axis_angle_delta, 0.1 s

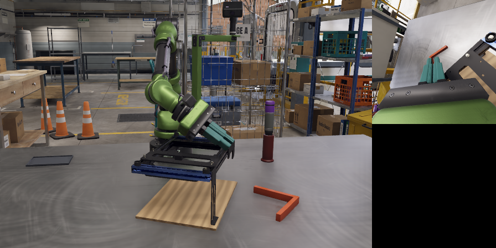R 423 -296 183, 78 29 -56, -10 -82 -57, 6. Camera 859 -1052 431, -58 78 -22, 80 60 0

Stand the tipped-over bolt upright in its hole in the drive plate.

position: -0.2 -0.1 0.2; rotation: -0.59 -0.79 -0.17 9.0; gripper: 0.0
